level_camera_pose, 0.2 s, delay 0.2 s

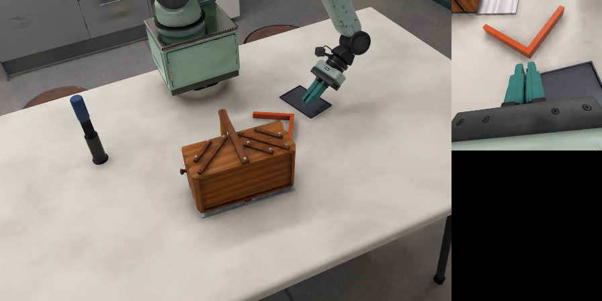R 195 866 1077, -65 64 -42, -54 0 84, 6. Camera 920, -5 70 71, 100 8 0
R549717519435564458446500584006

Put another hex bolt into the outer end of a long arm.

R537705504443579476461500592000
